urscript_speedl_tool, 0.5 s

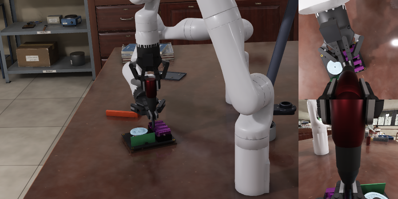R -33 671 1575, 22 16 -96, -98 0 -22, 9. L -31 556 1567, 0 100 5, 100 0 -6, 37. Camera 1524, -2 36 93, 100 7 0

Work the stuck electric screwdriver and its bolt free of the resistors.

speedl(in_tool([0.000, 0.000, 0.000, 0.00, 0.00, 0.00]), a=5) # right
rq_move(255) # right
speedl(in_tool([0.000, 0.000, 0.000, 0.00, 0.00, 0.00]), a=5) # left
rq_move(172) # left
